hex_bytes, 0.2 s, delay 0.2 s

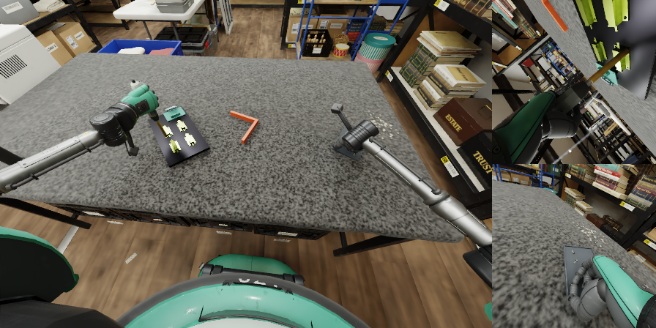R 347 511 419, -14 95 27, 89 0 46, 0, tips 18 40 105, 19 54 107, 7 45 64, -10 42 57, -21 41 52. L -360 336 509, -57 8 82, -82 -15 -56, 0, tips 34 -64 103, 20 -39 66, 5 -38 66, -9 -34 63, -22 -32 60. Base. Camera 509, -1 83 55, 100 2 0

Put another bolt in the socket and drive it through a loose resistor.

800800800800800800FFF80080080080B7F07FD800800800800800800800800800800800800800800800FFF800800800800800800800800800800800800800800800800800800
